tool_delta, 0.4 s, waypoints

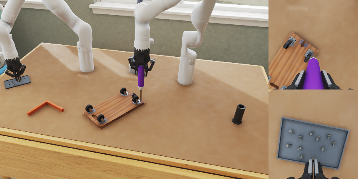R -706 820 1285, 0 100 0, 76 0 65, 2. L 40 661 1093, 0 100 1, 98 0 -22, 37. Camera 868, 0 57 82, 100 0 0

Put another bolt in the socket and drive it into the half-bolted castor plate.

R464518475494496469498 L500500499501499500490
